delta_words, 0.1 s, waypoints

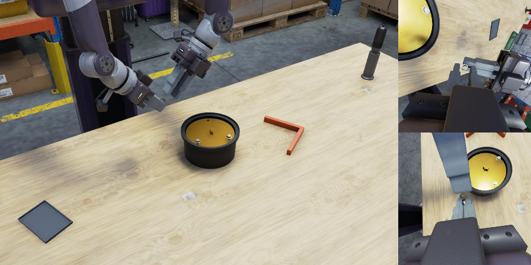R -108 587 870, 56 75 36, 53 1 -85, 5. L -73 555 888, -56 75 -35, -64 -66 -39, 21. Base. Camera 1517, 0 62 79, 100 0 0

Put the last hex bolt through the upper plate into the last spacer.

R right 0 tipaway 0 close 4 L left 8 down 8 near 3 tipaway 0 B500499500
